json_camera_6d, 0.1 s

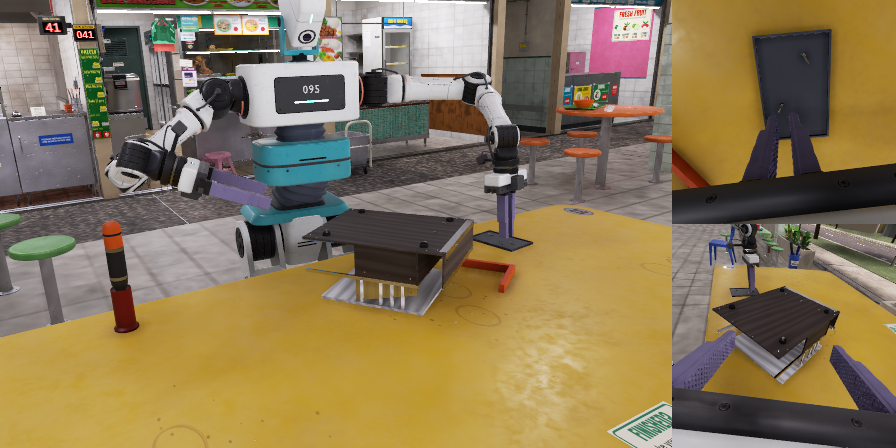R -154 -61 1128, 93 26 26, 19 27 -94, 128. L 463 23 1466, 8 97 24, 76 -21 61, 15. Base. Camera 500, -4 -96 -29
{"right": {"position": [-0.154, -0.061, 1.128], "rotation": [0.313, -0.927, -0.205, 0.190, 0.272, -0.943], "gripper": 0.128}, "left": {"position": [0.463, 0.023, 1.466], "rotation": [-0.639, -0.130, 0.758, 0.765, -0.215, 0.607], "gripper": 0.015}, "base": [0.000, 0.000, 0.000]}

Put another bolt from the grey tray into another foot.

{"right": {"position": [-0.154, -0.061, 1.128], "rotation": [0.313, -0.928, -0.202, 0.190, 0.270, -0.944], "gripper": 0.128}, "left": {"position": [0.459, 0.025, 1.471], "rotation": [-0.639, -0.130, 0.758, 0.765, -0.215, 0.608], "gripper": 0.015}, "base": [0.000, 0.000, 0.000]}
